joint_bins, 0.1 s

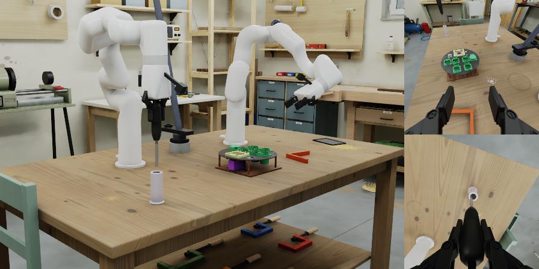R joints 83 -23 -97 100 -23 77 -25, 515 -555 288, 1 -1 -100, 27 -96 1, 31. L joints -35 9 14 119 45 98 -139, 443 284 242, -23 -87 -44, -97 26 0, 60. Camera 1681 -1496 498, -70 69 -18, 70 72 0

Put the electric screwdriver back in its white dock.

132 126 124 124 127 131 129 0 128 128 128 128 128 128 128 171
